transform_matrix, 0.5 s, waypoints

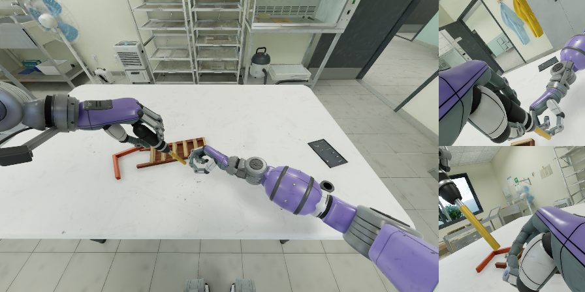R 439 104 876, -23 89 -39, 85 37 36, 0, tips 18 38 106, 19 51 108, 7 43 70, -10 41 62. L 407 161 1046, 18 -33 -93, -45 81 -37, 22, tips 15 -24 125, 24 -62 125, 5 -61 126, -10 -43 56. Base. Head 0 50. Camera 164 0 1307, 64 0 -77, 0 -100 0
right matrix: -0.468 0.854 -0.226 0.439 0.250 0.373 0.893 0.104 0.847 0.362 -0.389 0.876; gripper: 0.000; thumb: 0.018 0.038 0.106; index: 0.019 0.051 0.108; middle: 0.007 0.043 0.070; ring: -0.010 0.041 0.062
left matrix: -0.874 -0.450 0.182 0.407 -0.486 0.811 -0.325 0.161 -0.001 -0.373 -0.928 1.046; gripper: 0.022; thumb: 0.015 -0.024 0.125; index: 0.024 -0.062 0.125; middle: 0.005 -0.061 0.126; ring: -0.010 -0.043 0.056
base: 0.000 0.000 0.000
head: 0.000 0.873

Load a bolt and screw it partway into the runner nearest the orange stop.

right matrix: -0.470 0.853 -0.227 0.435 0.236 0.369 0.899 0.120 0.850 0.369 -0.375 0.879; thumb: 0.018 0.039 0.106; index: 0.019 0.050 0.107; middle: 0.006 0.044 0.070
left matrix: -0.874 -0.450 0.182 0.407 -0.486 0.811 -0.326 0.161 -0.001 -0.373 -0.928 1.047; gripper: 0.007; thumb: 0.017 -0.047 0.118; index: 0.022 -0.052 0.122; middle: 0.006 -0.051 0.121
